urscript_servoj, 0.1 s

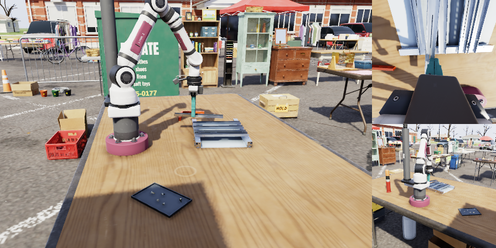R joints -22 24 123 -8 38 27, 301 124 89, -1 1 -100, -29 -96 -1, 0. Camera 49 -1078 455, 17 93 -32, 98 -18 0
servoj([-0.3801, 0.4229, 2.1508, -0.1384, 0.6589, 0.4768])
rq_move(255)

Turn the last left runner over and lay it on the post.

servoj([-0.2258, 0.4350, 2.1395, -0.1746, 0.6628, 0.3076])
rq_move(254)
